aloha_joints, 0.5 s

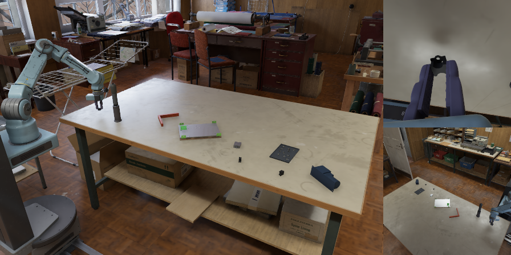R joints -28 51 -59 112 40 61 71, 521 -98 807, 0 0 -100, 52 -85 0, 18. Torso joints 430. Base. Camera -687 -1577 1543, 75 49 -44, 54 -84 -2
[-0.483, 0.889, -1.021, 1.960, 0.706, 1.064, 1.234, 0.25, 0.430, 0.000, 0.000, 0.000]

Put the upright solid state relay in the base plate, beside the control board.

[-0.353, 0.738, -0.959, 2.086, 0.630, 0.925, 0.842, 0.14, 0.430, 0.000, 0.000, 0.000]
